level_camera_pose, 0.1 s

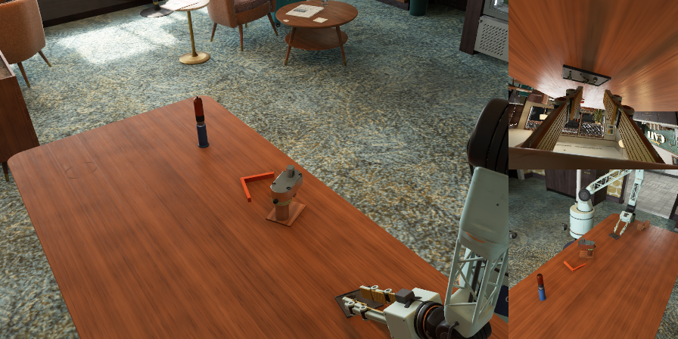R 220 1105 956, -51 48 71, -81 0 -58, 52. Base. Camera 1161, -3 57 82, 100 6 0
R555776489449548571419500442052 B500500500

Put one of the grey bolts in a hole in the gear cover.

R555776489449548571419500442019
